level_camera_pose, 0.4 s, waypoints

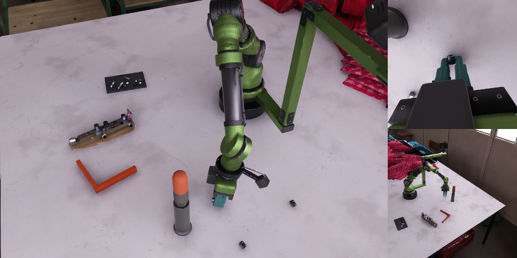R 62 834 577, -13 99 2, 15 0 99, 14. Camera 858, -1 70 71, 100 1 0
R516709394487599502515500599014

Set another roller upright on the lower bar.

R510702398496600501501499600012
